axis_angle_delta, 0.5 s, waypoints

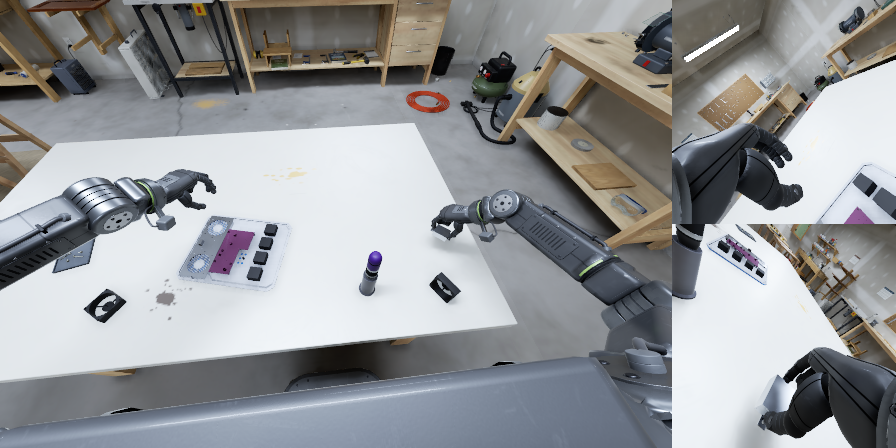R 500 -371 847, 0 -1 -100, 70 71 -1, 22, tips 13 16 104, 13 63 105, 5 38 53, -9 36 47, -18 35 43. L 541 259 1025, 31 -15 -94, -85 40 -34, 28, tips 13 -19 105, 20 -60 105, 5 -60 105, -8 -34 55, -17 -33 50. Base. Head -6 54. Camera 126 -8 1450, 58 -6 -81, -10 -99 0

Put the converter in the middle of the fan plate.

right position: 0.7 -0.5 1.5; rotation: 0.01 -0.01 -1.00 23.6; gripper: 0.7; thumb: 0.1 1.1 -0.2; index: 0.1 -1.1 -0.2; middle: 0.0 -0.1 0.1; ring: 0.0 0.0 0.0; little: 0.1 -0.1 0.1
left position: 0.0 0.1 0.0; thumb: 0.0 0.0 0.0; index: 0.0 0.0 0.0; middle: 0.0 0.0 0.0; ring: 0.0 0.0 0.0; little: 0.0 0.0 0.0
base: 0.0 -0.1 0.0
head: 0.0 0.1
